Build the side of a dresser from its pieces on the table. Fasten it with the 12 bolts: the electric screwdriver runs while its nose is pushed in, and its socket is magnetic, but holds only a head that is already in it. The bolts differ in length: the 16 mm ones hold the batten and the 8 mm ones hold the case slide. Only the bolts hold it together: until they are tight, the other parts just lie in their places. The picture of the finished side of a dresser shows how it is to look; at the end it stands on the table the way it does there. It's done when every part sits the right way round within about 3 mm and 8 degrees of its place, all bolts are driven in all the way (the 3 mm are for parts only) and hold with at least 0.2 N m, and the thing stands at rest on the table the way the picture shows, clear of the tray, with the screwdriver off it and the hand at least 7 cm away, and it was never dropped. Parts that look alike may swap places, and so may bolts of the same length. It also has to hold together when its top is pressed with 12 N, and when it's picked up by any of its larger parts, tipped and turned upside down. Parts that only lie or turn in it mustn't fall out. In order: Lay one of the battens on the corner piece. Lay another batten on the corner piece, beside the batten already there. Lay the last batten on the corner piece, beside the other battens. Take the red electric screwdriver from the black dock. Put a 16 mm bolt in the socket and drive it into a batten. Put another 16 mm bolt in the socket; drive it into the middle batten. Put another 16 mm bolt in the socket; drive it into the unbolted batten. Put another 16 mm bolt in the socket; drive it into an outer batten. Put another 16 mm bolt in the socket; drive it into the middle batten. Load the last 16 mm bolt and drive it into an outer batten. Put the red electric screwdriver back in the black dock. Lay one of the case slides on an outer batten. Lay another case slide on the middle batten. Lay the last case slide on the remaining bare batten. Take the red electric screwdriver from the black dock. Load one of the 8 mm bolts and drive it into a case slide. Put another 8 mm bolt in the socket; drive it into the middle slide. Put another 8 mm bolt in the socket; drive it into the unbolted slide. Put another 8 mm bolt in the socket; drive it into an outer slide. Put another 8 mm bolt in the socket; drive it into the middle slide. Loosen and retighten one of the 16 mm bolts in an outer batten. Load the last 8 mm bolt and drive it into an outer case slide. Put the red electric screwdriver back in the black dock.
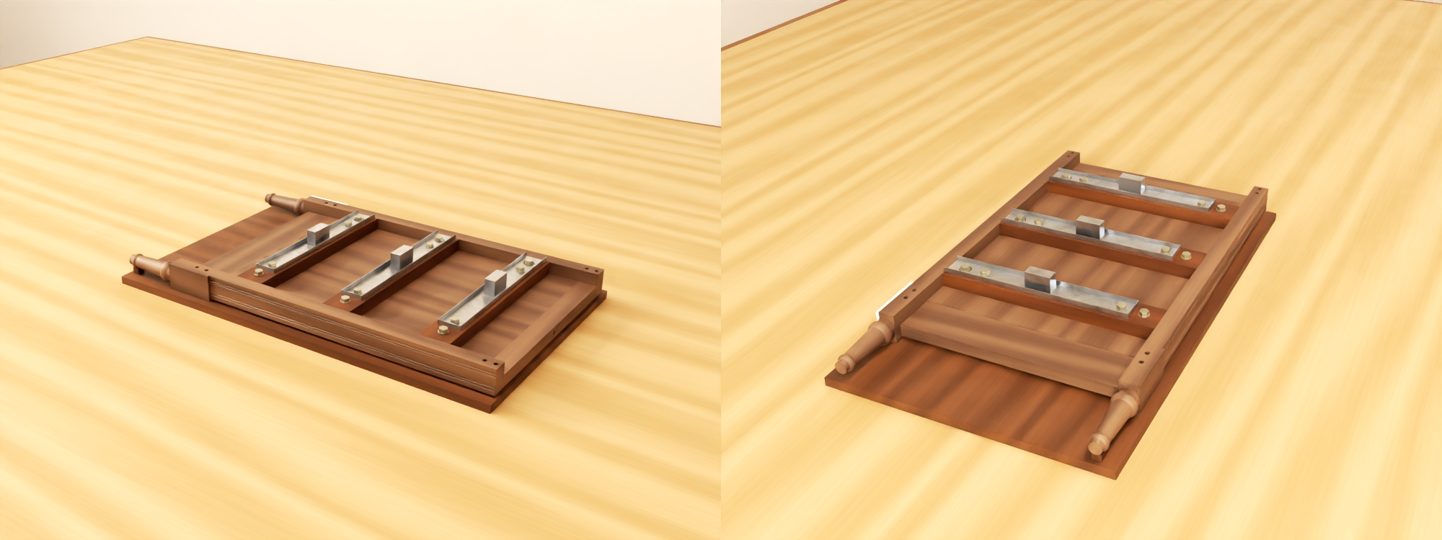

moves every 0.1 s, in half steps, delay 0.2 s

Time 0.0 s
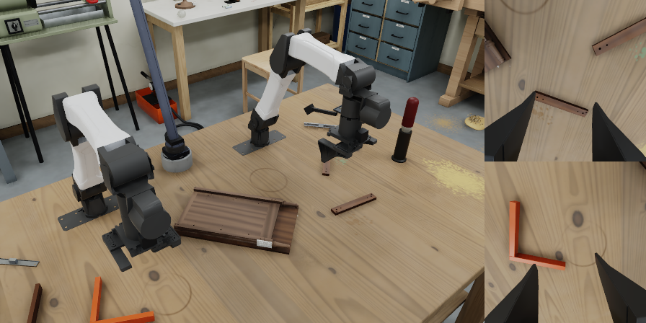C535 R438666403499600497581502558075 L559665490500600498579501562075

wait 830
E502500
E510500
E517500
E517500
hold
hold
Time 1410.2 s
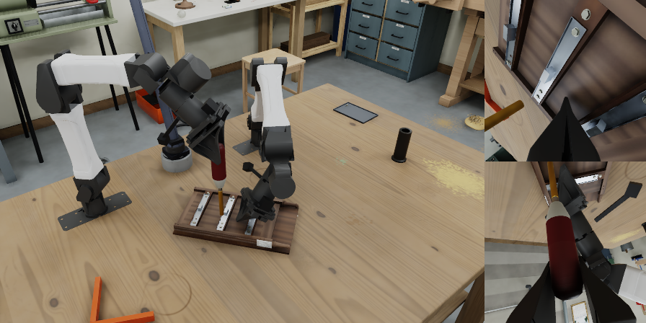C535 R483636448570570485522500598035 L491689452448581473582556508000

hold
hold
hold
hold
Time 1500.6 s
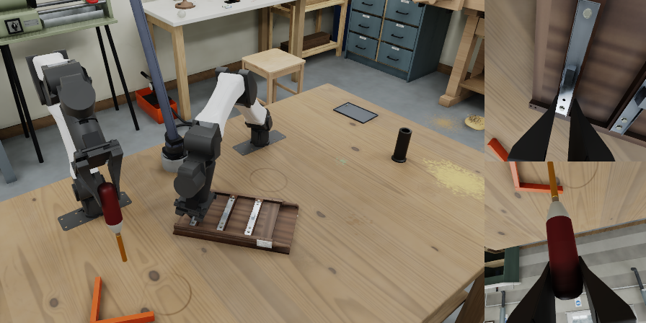C535 R429632405538570440584500554035 L463688453477597490595520476020

hold
hold
hold
hold
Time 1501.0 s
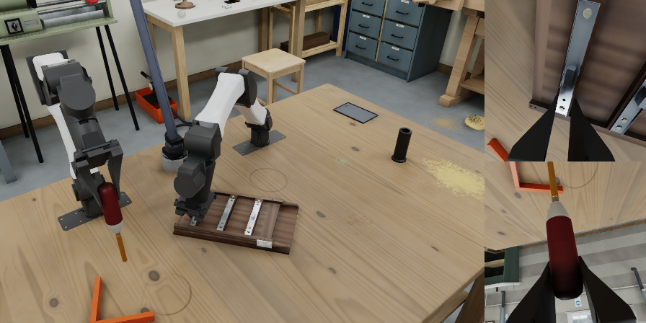C535 R429632405538570440584500554035 L463688453477597490595520476020

L499500499499500501503
hold
L497498500501500501495
hold
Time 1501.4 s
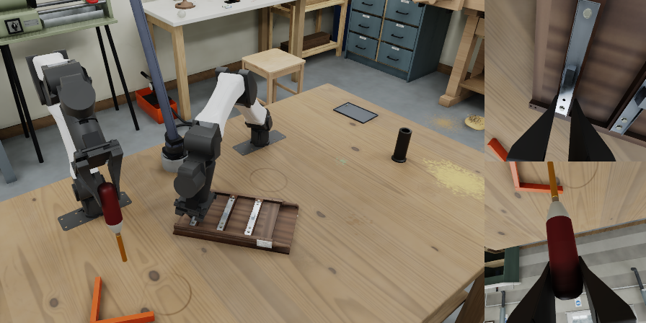C535 R429632405538570440584500554035 L463688453477597489595520476023

hold
L497498500499500501500
hold
L499500499
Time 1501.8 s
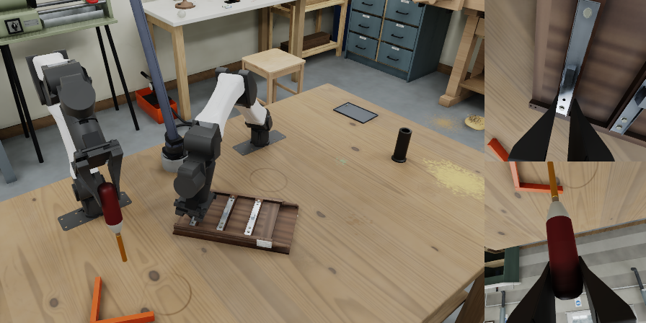C535 R429632405538570440584500554035 L463688453477597490595520476019

hold
hold
hold
hold
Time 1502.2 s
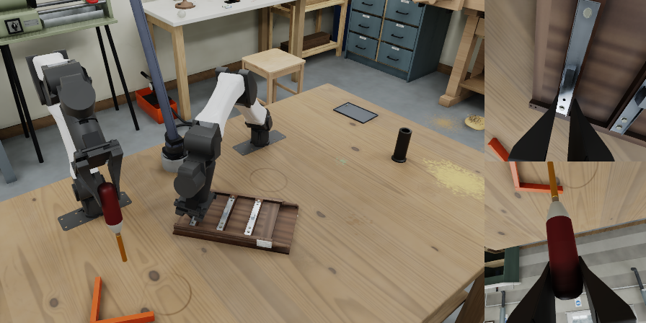C535 R429632405538570440584500554035 L463688453477597489595520476019

hold
hold
hold
hold
